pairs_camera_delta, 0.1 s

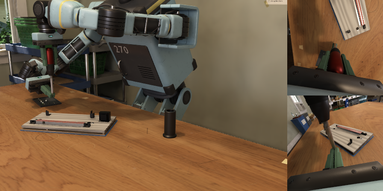R -390 -4 1300, 67 51 -54, -70 19 -69, 1. L -382 -135 1256, 0 97 26, -73 18 -65, 33. Base. Camera 409, 0 -97 -26

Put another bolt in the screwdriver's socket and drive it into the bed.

R: position x=+0 y=+0 z=+0 grip=+1 | L: rotation rx=-0.1 ry=+0.0 rz=+0.0 grip=-10
